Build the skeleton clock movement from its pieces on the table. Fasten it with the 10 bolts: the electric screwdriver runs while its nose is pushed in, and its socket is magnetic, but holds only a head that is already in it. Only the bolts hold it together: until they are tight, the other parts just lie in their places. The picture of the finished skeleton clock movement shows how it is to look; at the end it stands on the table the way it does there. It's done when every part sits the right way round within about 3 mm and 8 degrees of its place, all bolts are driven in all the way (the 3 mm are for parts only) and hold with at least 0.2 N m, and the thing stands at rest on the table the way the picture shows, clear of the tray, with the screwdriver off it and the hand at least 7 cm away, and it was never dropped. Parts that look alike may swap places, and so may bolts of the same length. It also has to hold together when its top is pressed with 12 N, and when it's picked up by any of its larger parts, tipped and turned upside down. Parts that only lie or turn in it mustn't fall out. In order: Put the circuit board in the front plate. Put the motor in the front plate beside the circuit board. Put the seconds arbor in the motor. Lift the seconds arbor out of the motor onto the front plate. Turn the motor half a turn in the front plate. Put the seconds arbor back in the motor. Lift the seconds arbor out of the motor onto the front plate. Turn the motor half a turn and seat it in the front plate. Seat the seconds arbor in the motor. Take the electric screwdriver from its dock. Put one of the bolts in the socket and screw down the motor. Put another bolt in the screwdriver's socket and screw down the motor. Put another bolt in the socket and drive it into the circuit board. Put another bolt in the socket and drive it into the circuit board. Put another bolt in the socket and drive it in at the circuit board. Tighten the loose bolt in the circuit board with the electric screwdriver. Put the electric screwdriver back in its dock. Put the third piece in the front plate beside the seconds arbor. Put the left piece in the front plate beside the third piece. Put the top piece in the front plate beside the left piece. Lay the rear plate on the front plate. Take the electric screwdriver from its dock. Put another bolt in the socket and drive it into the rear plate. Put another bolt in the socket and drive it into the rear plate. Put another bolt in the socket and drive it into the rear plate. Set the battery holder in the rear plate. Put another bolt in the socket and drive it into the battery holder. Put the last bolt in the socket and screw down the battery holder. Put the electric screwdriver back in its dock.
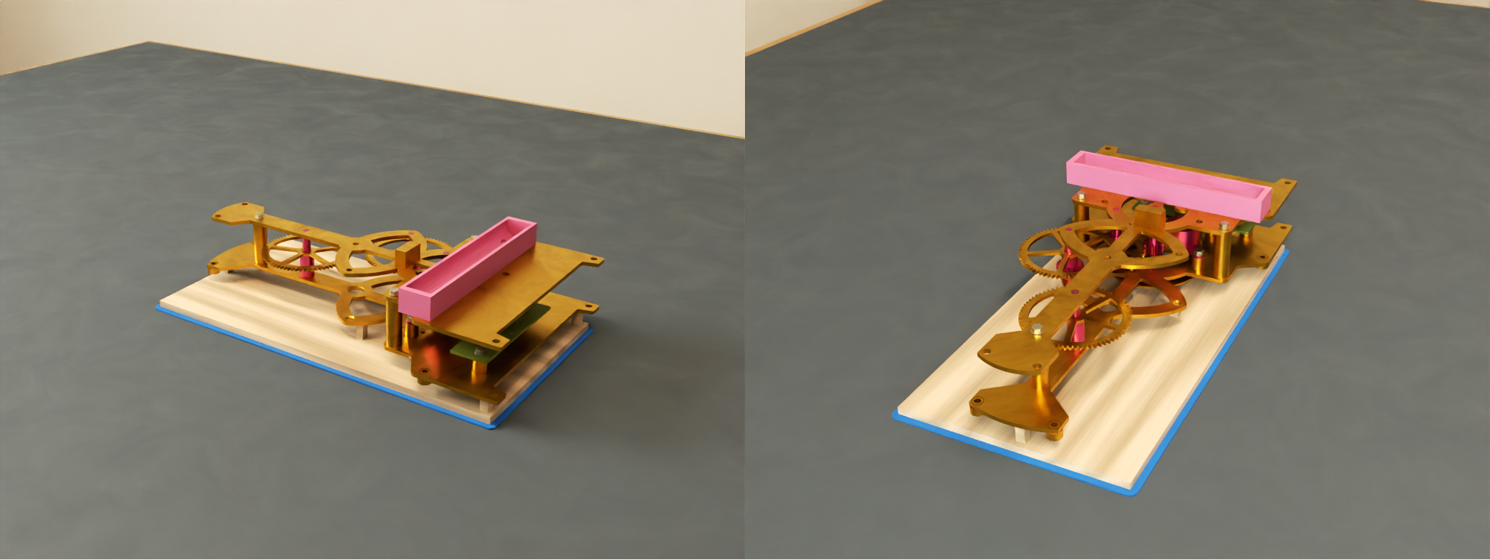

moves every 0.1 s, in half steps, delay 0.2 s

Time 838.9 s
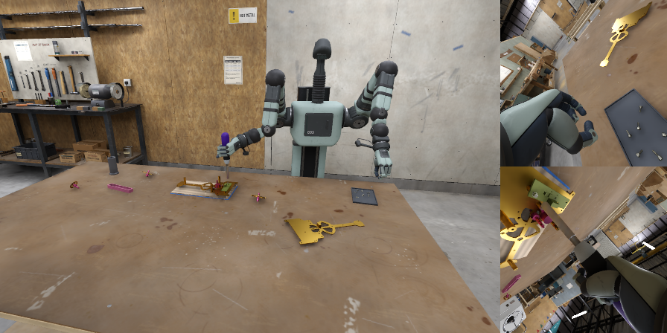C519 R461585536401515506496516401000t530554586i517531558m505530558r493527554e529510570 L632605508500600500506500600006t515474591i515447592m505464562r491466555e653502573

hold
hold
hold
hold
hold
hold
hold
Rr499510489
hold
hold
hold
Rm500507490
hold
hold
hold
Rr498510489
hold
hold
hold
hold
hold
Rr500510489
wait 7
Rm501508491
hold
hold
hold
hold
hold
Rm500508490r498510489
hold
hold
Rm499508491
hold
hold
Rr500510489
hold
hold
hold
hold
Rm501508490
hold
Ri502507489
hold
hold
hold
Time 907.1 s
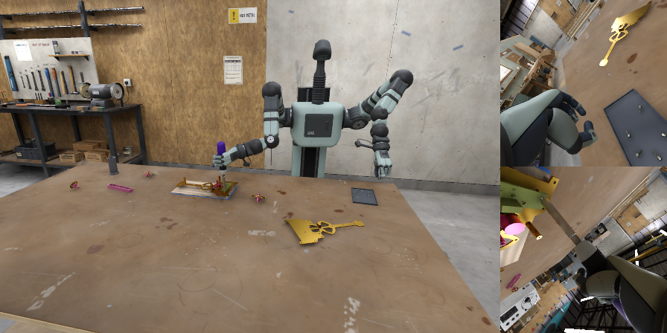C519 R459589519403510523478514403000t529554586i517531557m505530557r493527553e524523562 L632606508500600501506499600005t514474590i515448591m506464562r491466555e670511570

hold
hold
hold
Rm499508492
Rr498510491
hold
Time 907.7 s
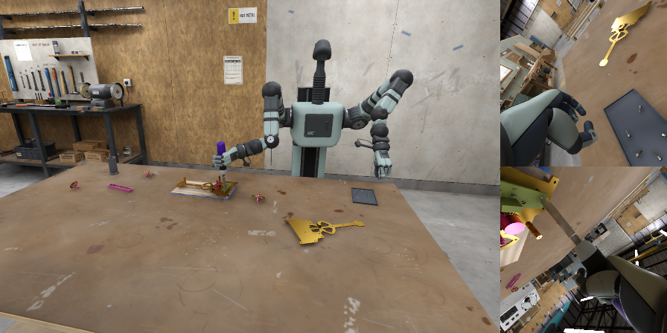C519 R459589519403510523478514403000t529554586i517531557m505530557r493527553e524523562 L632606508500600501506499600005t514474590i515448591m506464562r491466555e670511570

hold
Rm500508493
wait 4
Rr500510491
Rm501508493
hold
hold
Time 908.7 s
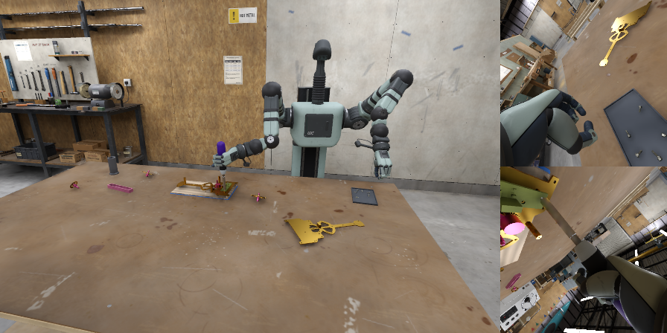C519 R459589519403510523478514403000t529554586i517531557m504530557r492527553e524523561 L632606508500600501506499600005t514474590i515448591m506464562r491466555e670511570

hold
Ri500507491
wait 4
Rm499508493r498510491
Ri501507491
hold
hold
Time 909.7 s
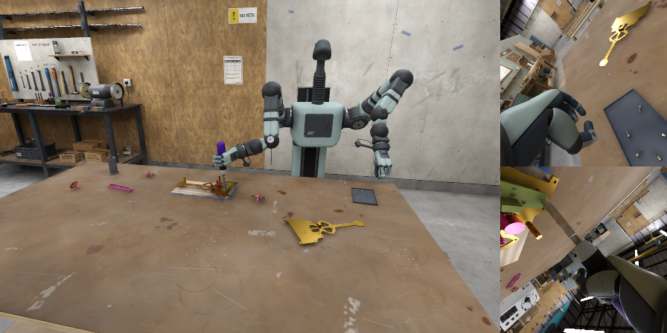C519 R459589519403510523478514403000t529554586i517531557m504530557r492527553e524523561 L632606508500600501506499600005t514474590i515448591m506464562r491466555e670511570

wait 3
Rr500510490
Rm501508493
hold
hold
R500500503
R500504503
R500506503
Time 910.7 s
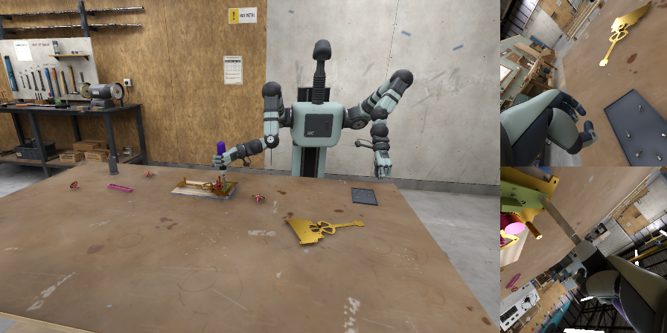C519 R459589519403510523478514403000t529554586i517531557m505530557r493527553e524523561 L632606508500600501506499600005t514474590i515448591m506464562r491466555e670511570

R500508503
hold
R500506503
R500508503
Rm499508492r498510491
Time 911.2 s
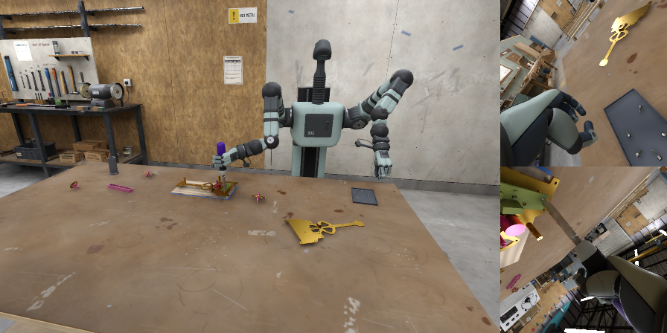C519 R459590519403510523478514403000t529554586i517531557m505530557r493527553e524523561 L632606508500600501506499600005t514474590i515448591m506464562r491466555e670511570

R500508503
hold
R501508504
hold
R500508503r500510491
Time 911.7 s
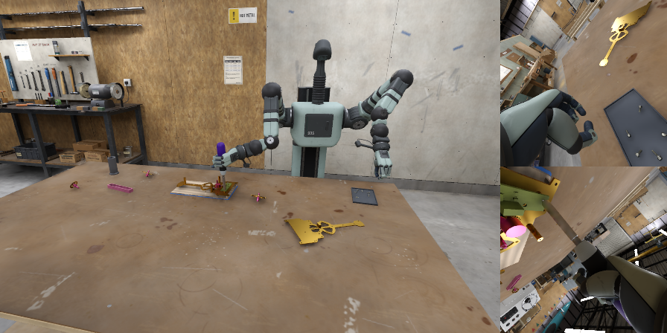C519 R459591519403511523478513403000t529554586i517531557m504530557r492527553e524524561 L632606508500600501506499600005t514474590i515448591m506464562r491466555e670511570

R500508503m501508493
R500510503
hold
Ri502507491
hold
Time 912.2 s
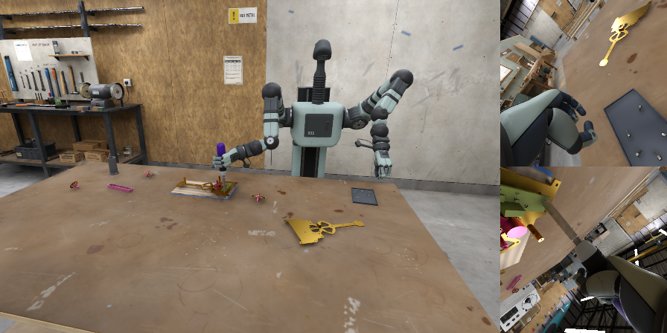C519 R459591519403511523478513403000t529554586i517531557m505530557r492527553e524524561 L632606508500600501506499600005t514474590i515448591m506464562r491466555e670511570

hold
R501510501
hold
Ri501507491
hold
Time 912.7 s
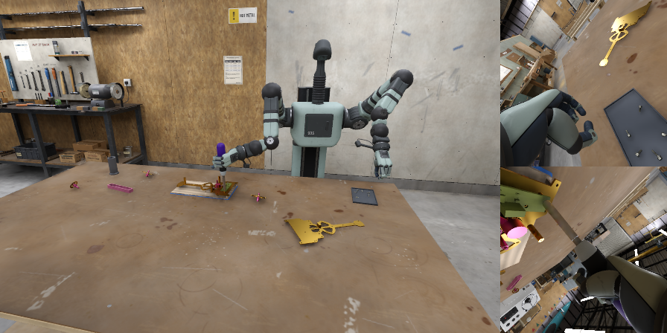C519 R459591519403511523478514403000t529554586i517531557m505530557r492527553e524524561 L632606508500600501506499600005t514474590i515448591m506464562r491466555e670511570

hold
hold
R501510504i500507490
hold
hold
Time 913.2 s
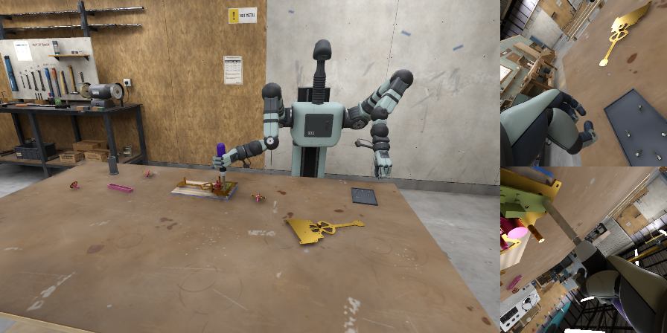C519 R459591519403511523478513403000t529554586i517531557m505530557r492527553e524524561 L632606508500600501506499600005t514474590i515448591m506464562r491466555e670511570

Rm500508493
hold
R501510501
hold
hold
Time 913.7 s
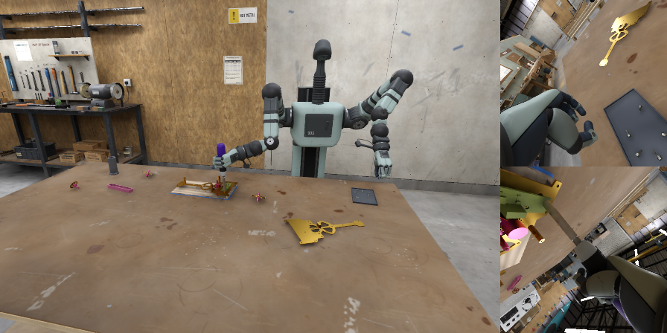C519 R459591519403511523478513403000t529554586i516531557m505530557r492527553e524525561 L632606508500600501506499600005t514474590i515448591m506464562r491466555e670511570

Ri501507491r499510490
hold
R501510504
hold
R500510503
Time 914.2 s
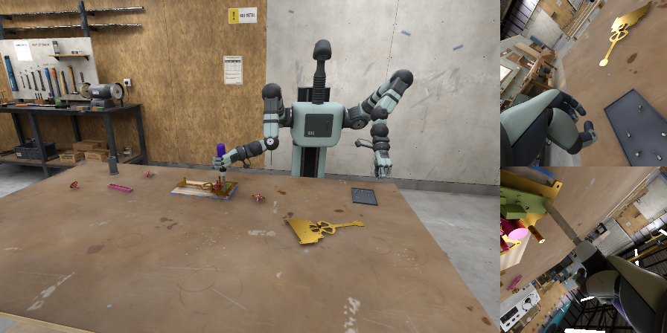C519 R459592519403511523478513403000t529554586i517531558m505531557r492528553e524525560 L632606508500600501506499600005t514474590i515448591m506464562r491466555e670511570

hold
hold
hold
hold
hold
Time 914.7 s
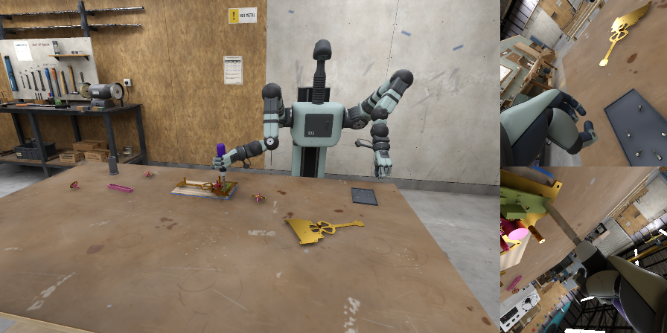C519 R459592519403511523478513403000t529554586i517531557m505530557r492527553e524525560 L632606508500600501506499600005t514474590i515448591m506464562r491466555e670511570

hold
hold
Rm500508492
Rr499510491
Re620528474
